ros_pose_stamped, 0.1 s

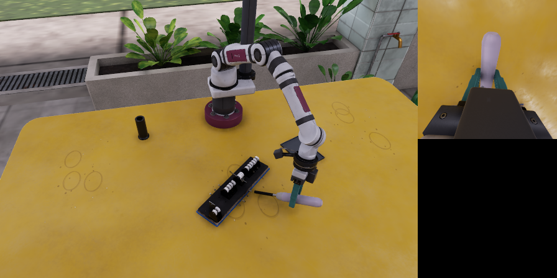R 529 118 52, 17 -11 -98, 70 -68 20, 29. Camera 1053 -237 860, -73 11 -68, 18 98 -2
pose: {position: {x: 0.5291, y: 0.1177, z: 0.0515}, orientation: {x: 0.915, y: 0.390, z: 0.059, w: 0.083}}
gripper: {position: 0.0294}

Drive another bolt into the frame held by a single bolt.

pose: {position: {x: 0.5253, y: 0.1201, z: 0.0531}, orientation: {x: 0.911, y: 0.398, z: 0.062, w: 0.092}}
gripper: {position: 0.0000}
